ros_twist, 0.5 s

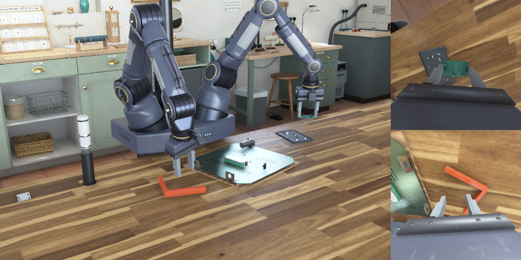R 439 -202 73, -19 13 -97, 20 -96 -17, 48. L 261 521 93, -12 7 -99, 48 88 0, 61. Base. Camera 1546 -836 614, -81 50 -31, 53 85 -2

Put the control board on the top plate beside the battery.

right_twist: {linear: {x: 0.031, y: -0.230, z: -0.009}, angular: {x: 0.13, y: -0.04, z: -0.06}}
right_gripper: {position: 0.048}
left_twist: {linear: {x: 0.052, y: -0.192, z: 0.014}, angular: {x: -0.01, y: 0.00, z: -0.38}}
left_gripper: {position: 0.051}
cmd_vel: {linear: {x: 0.000, y: 0.000}, angular: {z: 0.000}}
